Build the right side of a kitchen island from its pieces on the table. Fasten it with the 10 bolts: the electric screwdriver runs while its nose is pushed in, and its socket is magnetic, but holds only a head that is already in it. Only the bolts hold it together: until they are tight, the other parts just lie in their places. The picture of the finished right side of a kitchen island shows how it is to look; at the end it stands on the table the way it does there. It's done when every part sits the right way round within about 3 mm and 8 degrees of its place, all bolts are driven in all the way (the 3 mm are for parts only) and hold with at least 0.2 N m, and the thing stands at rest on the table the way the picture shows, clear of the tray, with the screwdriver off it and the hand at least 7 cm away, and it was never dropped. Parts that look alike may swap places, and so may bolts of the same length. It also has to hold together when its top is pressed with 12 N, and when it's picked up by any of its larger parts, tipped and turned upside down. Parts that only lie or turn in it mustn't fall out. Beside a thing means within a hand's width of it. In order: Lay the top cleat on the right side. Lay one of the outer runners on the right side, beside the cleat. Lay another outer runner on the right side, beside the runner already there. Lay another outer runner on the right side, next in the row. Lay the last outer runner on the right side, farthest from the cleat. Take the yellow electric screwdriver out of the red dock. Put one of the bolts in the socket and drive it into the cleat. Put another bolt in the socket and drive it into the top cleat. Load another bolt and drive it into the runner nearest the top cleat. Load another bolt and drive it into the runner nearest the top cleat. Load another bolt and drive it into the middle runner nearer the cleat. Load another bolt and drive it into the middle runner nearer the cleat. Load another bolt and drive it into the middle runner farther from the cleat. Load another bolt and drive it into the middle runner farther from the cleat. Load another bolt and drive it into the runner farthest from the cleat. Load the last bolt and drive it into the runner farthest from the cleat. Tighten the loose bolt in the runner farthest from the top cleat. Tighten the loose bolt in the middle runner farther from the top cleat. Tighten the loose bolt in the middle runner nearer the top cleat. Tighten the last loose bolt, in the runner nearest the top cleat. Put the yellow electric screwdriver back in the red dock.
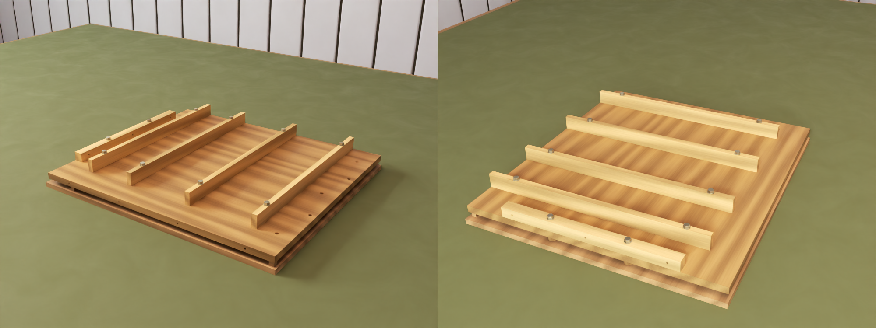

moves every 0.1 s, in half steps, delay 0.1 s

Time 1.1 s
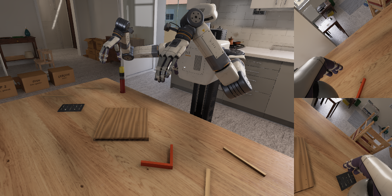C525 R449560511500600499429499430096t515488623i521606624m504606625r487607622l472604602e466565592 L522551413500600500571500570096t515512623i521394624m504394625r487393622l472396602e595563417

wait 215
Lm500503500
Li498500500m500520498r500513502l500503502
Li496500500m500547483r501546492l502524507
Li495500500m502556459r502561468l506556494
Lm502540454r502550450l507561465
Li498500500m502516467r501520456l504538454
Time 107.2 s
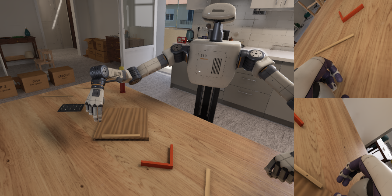C525 R445610427493600494505494400019t515530625i523564625m507564625r490541566l479539559e479589522 L617624353500600499600500500015t517475606i517432608m506457574r490460566l479461560e680587420

hold
B501505493
B505515477
B510527459
L499504497 B512534448
B510535447
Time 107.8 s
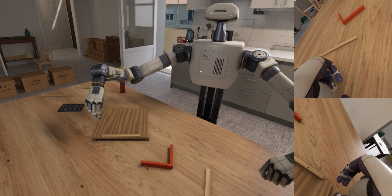C525 R441610437493600495495494400019t515530625i523564625m507564625r490541566l479539559e485589528 L606624347500600499599500490015t517475606i517432608m506457574r490460566l479461560e675587407

B507528458
L500496504500500500500 B504516476
L499498502 B502509486
B502514478
B504526460
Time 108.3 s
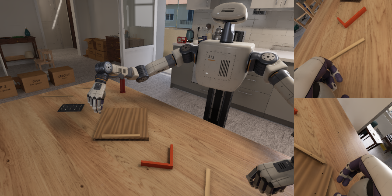C525 R440611449492600495485494401019t515530625i523564625m507564625r490541566l479539559e493589535 L594624342500600500598500480015t517475606i517432608m506457574r490460566l479461560e669587395

B505535448
B504537447
B502530458
B501517476
hold
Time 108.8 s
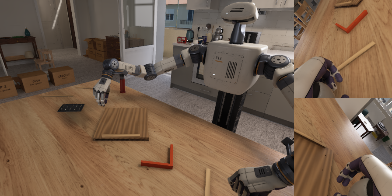C525 R442610467491600497470494405019t515530625i523564625m507564625r490541566l479539559e508589544 L578625338500600500594500465015t517475606i517432608m506457574r490460566l479461560e660587379

hold
hold
hold
hold
hold
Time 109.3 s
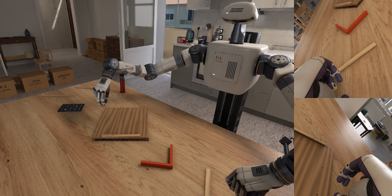C525 R442610467491600497470494405019t515530625i523564625m507564625r490541566l479539559e507589544 L578625338500600500594500465015t517475606i517432608m506457574r490460566l479461560e660587379

hold
hold
hold
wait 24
L487506505
L469516510
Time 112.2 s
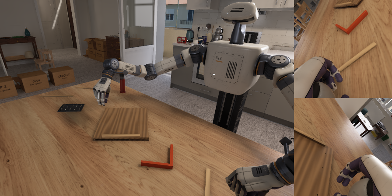C525 R442610467491600497470494405019t515530625i523564625m507564625r490541566l479539559e507589544 L578625338500600500594500465015t517475606i517432608m506457574r490460566l479461560e659587379

L447528515500498500500
L432536515
L424542518500498500500
L423542519500498500500
L434544518
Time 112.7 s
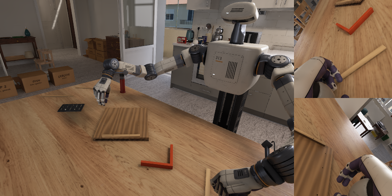C525 R442610467491600497470494405019t515530625i523564625m507564625r490541566l479539559e507589544 L564632342500600500594500466015t517475606i517432608m506457574r490460566l479461560e646589382

L448544513
L470542508
L485534504
L497520503
hold
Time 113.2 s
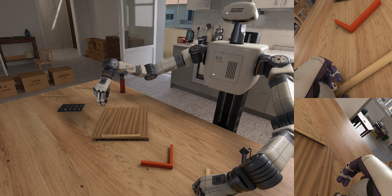C525 R442610467491600497470494405019t515530625i523564625m507564625r490541566l479539559e507589544 L554642344500600500594500467015t517475606i517432608m506457574r490460566l479461560e638591385

Li500499500
hold
hold
L500502500i500499501
hold
L500504500
L500506500
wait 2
Lt500499500i499500501
L500508500t500495500i500504501
Lt500499500i500500501
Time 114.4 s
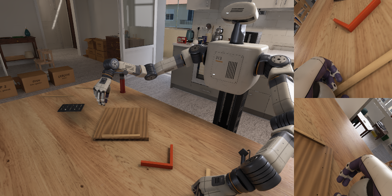C525 R442610467491600497470494405019t515530625i523564625m507564625r490541566l479539559e507589544 L554642345499600500594501467014t517474606i517433607m506457574r490460566l479461560e638591385

Lt501495499i501504499m500500498r500500498l500500498
Lt501492497i501508497m500500497r500500497
L503506499t501490496i502510496m500500497l500500497
Lt501492497i501508497m500500497r500500497
L500504500t501493498i501506498m500500497r500500497l501500497
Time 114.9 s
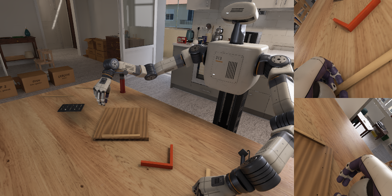C525 R442610467491600497470494405019t515530625i523564625m507564625r490541566l479539559e507589544 L554642345499600500594501467004t518467604i518438605m506457571r490460563l479461557e638591385

L500506500i501507498m500500497
Lt501493498i501508498m500500497r500500497l501499498
Lt501492497m500500497l500500498
Lt501491497i502509497m500500497r500499497l500500498
L503508499m500500497l500500498
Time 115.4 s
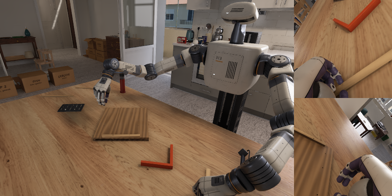C525 R442610467491600497470494405019t515530625i523564625m507564625r490541566l479539559e507589544 L554642345499600500594501467004t518466605i518439606m506456566r490460559l479460554e638591385

Lr500499498
Li501509496m500499498r500499498l500499499
Ll500499499
Lm500499499r500499499
Lr500499499l500499499
Le484528521
Lr499499499
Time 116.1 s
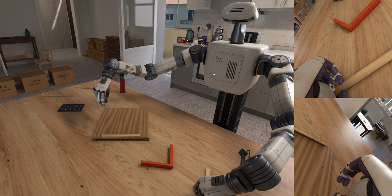C525 R442610467491600497470494405019t515530625i523564625m507564625r490541566l479539559e507589544 L554642345499600500594501467004t518466605i518439607m506455563r490458556l479459551e637592386

hold
hold
hold
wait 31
R501500498t500496500i501504500m499504501
R510490493503502499500 L500502500t500493497i501508497
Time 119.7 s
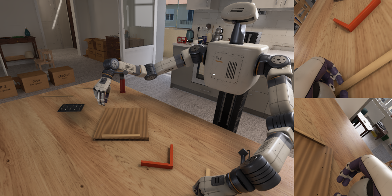C525 R442610467491600497470494405020t515529625i523564625m507564625r490541566l479539559e507589544 L554642345499600500594501467004t518466605i518439606m506455563r490457556l478458551e636594387

R522474486503504497500t500497500 L500492500
R535454477507508494500i500501500m500501500 L500470500500498500500t500494497i501507497
R547438471510510492500 L499446502t501494497
R555428466511512490500 L495426520498494508500
R558424465510512492500 L490418541498488514500i501506497
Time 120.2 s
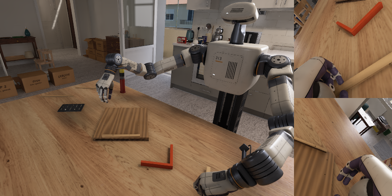C525 R451599462496600503464502407026t515526625i524567625m506568625r490541566l479539559e506585540 L554633346498600500595502468004t518466606i518439607m506455563r490457556l478458551e638594386

R558426465510512492500 L486420564496480522500
R557426467511512490500 L478422576496476527500
R558426465513514491500 L475424583497474530500t500495498
R558426465513514491500 L476424581497474530500
R561426464513512491500 L476424581497474530500t500493498i501507497
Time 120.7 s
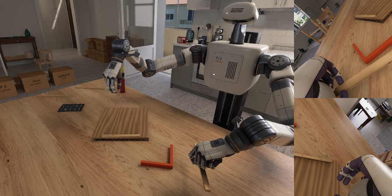C525 R465581454504599513455513412026t515526625i524567625m506568625r490541566l479539559e504576529 L548614363478597494597521486004t518466606i518440607m506455563r490457556l478458551e650604389

R560424466511512490500e496444447 L478424580497474530500t500493497
R558424465511512490500e494428460 L478424580497476530500
R555424466511512490500e495410469 L479428583497476530500
R555424466511512490500e497404472 L477430582497476530500
R558424465511512490500e504398471 L476428581497474530500
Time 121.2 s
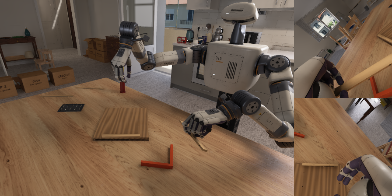C525 R479563446514597521448526419026t515526625i524567625m506568625r490541566l479539559e503558519 L542596382457589484589544505004t518466606i518440607m506455563r490457556l478458551e651611395

R559426468511514490500e511400472 L474430580497474530500
R557424467511514490500e517398468 L473426578496474529500
R555426468510514492500e524400467 L476428581496474529500
R555426468510512492500e533400467 L477424582496474529500e430512551
R556430469510512492500e541404464 L477426584496474529500e431494525
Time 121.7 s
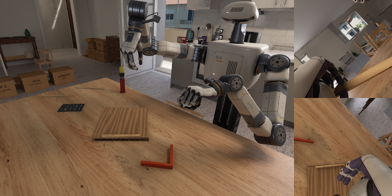C525 R494545439524593528442537428026t515526625i524567625m506568625r490541566l479539559e507534511 L535578401442576471573565521004t517466606i518440607m506455563r490457556l478458551e636618408

R559428468511512490500e549404461 L472422584496474529500e434468500
R561436469511512490500e554414459 L473428582496474529500e433452489
R564444470511514490500e553426461 L474428580496474529500e426438488
R560478486508510493500e529454489 L477432578496476529500e421438499
R551514504504506495500e502476523 L478432576496476527500
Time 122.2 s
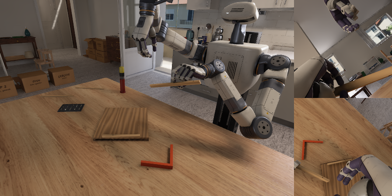C525 R509531432534588534438548438026t515526625i524567625m506568625r490541566l479539559e519515503 L529560419433559455550581532003t517466606i518441607m506455563r490457556l478458551e619607407

R534540518e485492542 L481444566496480522500e424466540
R519540520501502498500 L482456553497486516500e442466530
R508524510 L489476528498492508500
hold
R502502496 L501500498
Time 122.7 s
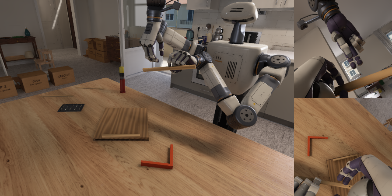C525 R514538435536587534438550439026t515526625i524567625m506568625r490541566l479539559e516515510 L526550430432550447536586535003t517466606i518441607m506455563r490457556l478458551e607600413

L501500498500500500500
hold
R499500502
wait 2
L500500500
hold
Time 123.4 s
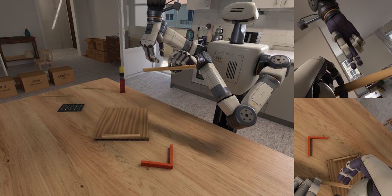C525 R514538435536587534438550439026t515526625i524567625m506568625r490541566l479539559e516515510 L526550430432550447536586535003t517466606i518441607m506455563r490457556l478458551e607600413

hold
hold
hold
hold
hold
hold
hold
hold
Lt501493496
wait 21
R500504500498496499500
R500512500493488497500
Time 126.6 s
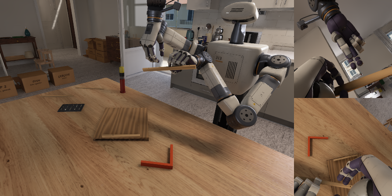C525 R514538435536587534438550439026t515526625i524567625m506568625r490541566l479539559e516515510 L526550430432550447536586535003t517466606i518441607m506455563r490457556l478458551e607600413

R498522499488478492500
R498528499484470488500
R499532502480466486500
R500536504480468486500
R506536507485476491500
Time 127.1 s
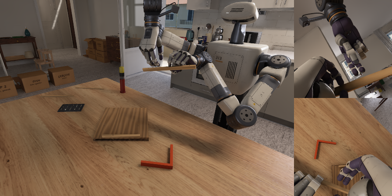C525 R514544435536588531456545422026t515526625i524567625m506568625r490541566l479539559e510523516 L526550430432550447536586535003t517466606i518441607m506455563r490457556l478458551e607600413

R509534509494486495500e485522524
R510522507 Lt501493497
R505512503t500502500m500498500
Rt500506500i500496500m500495500
Rm500495500
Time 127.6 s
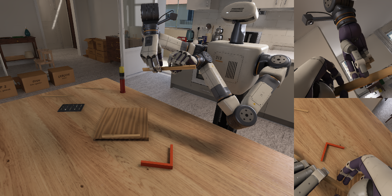C525 R515550436536588531465543417025t515527625i524567625m506567625r490541566l479539559e508526519 L526550430432550447536586535003t518466606i518441607m506455563r490457556l478458551e607600413

Rt500505500i500496500m500495500
Rt500505500i500495500m500495500 Lt501493496
Rt500505500m500495500
Rt500505500i500495500m500494500
Rt500505500i500495500m500494500
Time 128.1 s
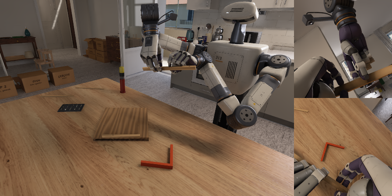C525 R515550436536588531465543417009t515536625i524560625m506559626r490541566l479539559e507526519 L526550430432550447536586535003t518466606i518441607m506455563r490457556l478458551e607600413

Rt500505500i500495500m500494500
Rt500500499i500495500m500499499
Rt500504499i500499500m500497499
Rt500509497i499497499m500495498r500500499l500500499
Rt501514496i498496498m500493498r500500497l500500497
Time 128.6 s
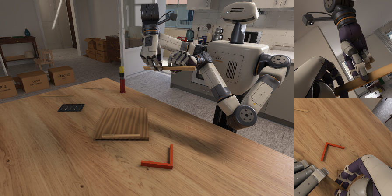C525 R515550436536588530465543417004t515537625i524556626m506555626r490541566l479539559e508526519 L526550430432550447536586535003t518466606i518441607m506455563r490457556l478458551e607600413

Rt501516494i498494497m499492496
Rt501515495r500500497
Rt501515495i499494498r500500497l501501498
Rl501501498
Rr500500497l500501498
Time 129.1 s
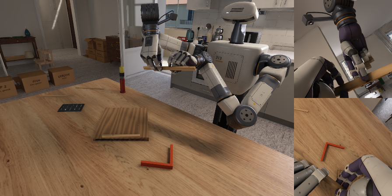C525 R515550436536588531465543417002t515538625i523556625m506554626r490541562l479540556e508526519 L526550430432550447536586535003t518466606i518441607m506455563r490457556l478458551e607600413

Rr500500497l500500498
Rl500500498
Rr500501497l500500498
Rl500501498
hold
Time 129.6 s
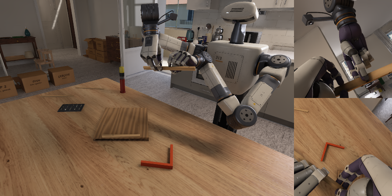C525 R515550436536588530465543417002t515538625i523556625m506554626r490541558l479540552e508526519 L526550430432550447536586535003t518466606i518441607m506455563r490457556l478458551e607600413

Rr499501499
Rr499501499l500501499
hold
Rr500501499
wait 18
Rt501514495
hold
hold
hold
hold
hold
Rt500514495
hold
Lt501496498i501503499
Lt500499500i500501500
Lt500502500i500498500
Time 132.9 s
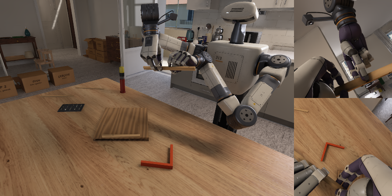C525 R515550436536588531465543417002t515538625i523556625m506554626r490543556l479542551e508526519 L526550430432550447536586535003t518466606i518440607m506455563r490457556l478458551e607600413

Lt500504500i499496500
Lt500508500i499492500m500500502r500501501l500501501
Lt499510501i499490500m500501506r500501502
R500500500498500499500 Lt499508501r500502506l501502505
Rt501514495 Lt499504500m500500506r500501504l500501504
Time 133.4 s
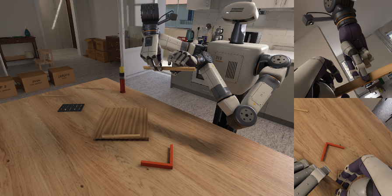C525 R515550436536588530465543417002t515538625i523556625m506554626r490543556l479542551e507526519 L526550430432550447536586535018t517476607i517430607m506456568r490459558l478460553e607600413

Lm500500506l501502504
Lr501502503l500501504
Lt500501500
Lm500500501r500501503
L506496505l500500501e497490492
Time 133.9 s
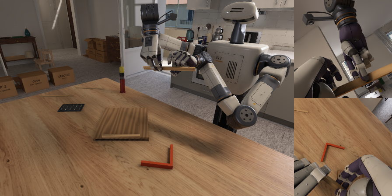C525 R515550436536588530465543417002t515538625i523556625m506554626r490543556l479542551e507527519 L526550430432550447536586535020t517478607i517429607m506456574r490461564l478461559e607600413

L521486516e491474485
R496506500499498502500 L532476526r500499501e486464483
R480524504497496503500 L538472528r500499501e484464488
R461546508493492506500 L531478523r500499501e485468491
R441568513490488508500 L516488514
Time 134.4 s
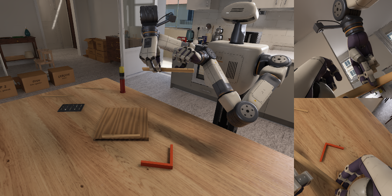C525 R512554437534590529466540415002t515538625i523556625m506554626r490543556l479542551e506529521 L533546435432550447536586535020t517478607i517429607m506456574r490460565l478461559e605593410

R430582514486484511500 Lr500500501
R427586515484482510500
R427586515484482510500e484548543 L500500500
R427588515483482512500
R425590514483484512500
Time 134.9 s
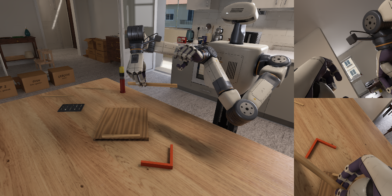C525 R494574440522595522476527407002t515538625i523556625m506554626r490543556l479542551e502541531 L533545435432550447536586535020t517478607i517429607m506456574r490460566l478461559e604592410

R425592514483484512500
R424590516485484513500i499493497
R425590518485482513500
R425586518484482510500e498544523
R425588518484482510500i499494498
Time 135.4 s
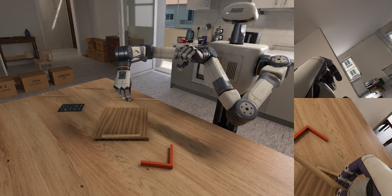C525 R476596443510599511488513402001t515538625i524555625m506554626r490543556l479542551e500554537 L533545435432550447536586535020t517478607i517429607m506456574r490460566l478461559e604592410

R426588517483484512500
R430588514485484513500
R435576512486486511500
R449560510490488508500
R465540508493492506500
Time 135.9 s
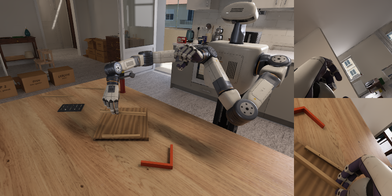C525 R459615446501600501500501400001t515538625i524556625m506554626r490543556l479542551e501565537 L533545435432550447536586535020t517478607i517429607m506456574r490460566l478461559e604592410

R483520503497496503500
hold
hold
hold
hold
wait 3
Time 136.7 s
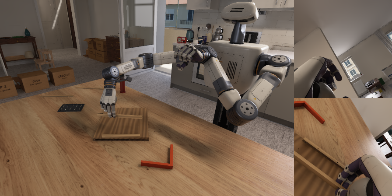C525 R457618446500600499502499400001t515538625i524556625m506554626r490543556l479542551e501566537 L533545435432550447536586535020t517478607i517429607m506456574r490460566l478461559e604592410

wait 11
Ri498493497
R500502496
R500510480500498500500
R502520463501496498500
R503532442500492496500
R502540433500492496500
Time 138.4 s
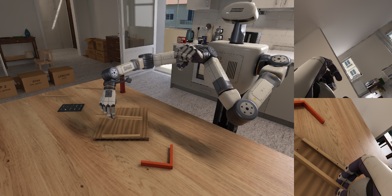C525 R457620442501600499503499400001t515538625i523555625m506554626r490543556l479542551e502568529 L533545436432550447536586535020t517478607i517429607m506456574r490460566l478461559e604592410

R501548436501492498500
R501546454501494498500
R500540476
R498530490
R498516499
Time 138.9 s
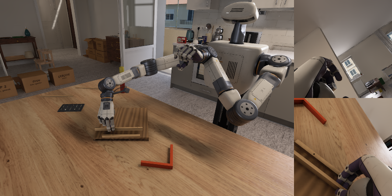C525 R458630431503600500508499400001t515538625i523555625m506554626r490543556l479542551e506573512 L533545435432550447536586535020t517478607i517429607m506456574r490460566l478461559e604592410

hold
hold
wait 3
R500502500
hold
R500502500
